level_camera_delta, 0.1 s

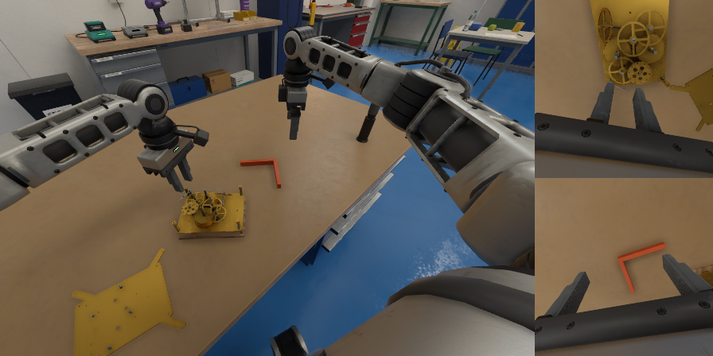R 74 316 544, 0 100 0, -2 0 -100, 105. L -211 361 347, 3 100 1, -29 2 -96, 28. Base. Head -25 45. Camera 491, 0 71 71, 100 0 0

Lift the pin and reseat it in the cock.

R500501500 L500502496500483500502 B500500500 E501500
